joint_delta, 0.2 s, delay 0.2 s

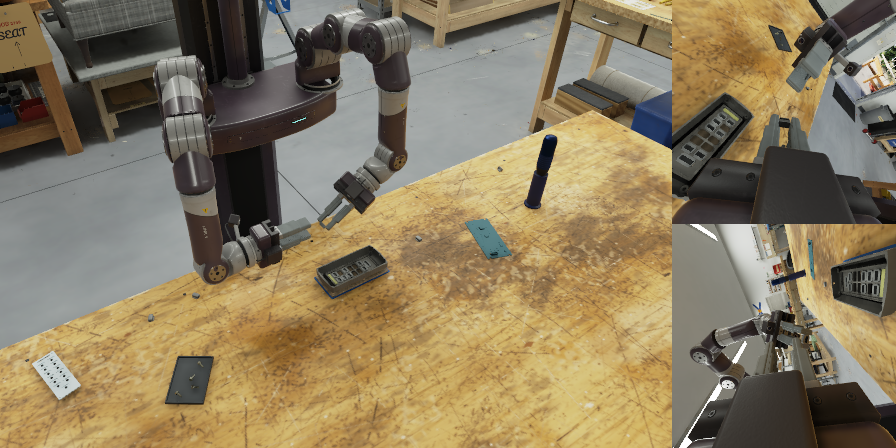R joints 18 66 27 74 -107 -94 107, 440 -86 932, 1 100 0, -9 0 -100, 24. L joints -1 59 7 111 -87 -60 35, 415 -10 903, 5 -86 -50, -82 -32 47, 16. Torso joints 748. Base. Camera 1296 -536 1767, -65 41 -65, 53 85 0

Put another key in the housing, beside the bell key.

R460495506529538515567500 L555560506440408358417484
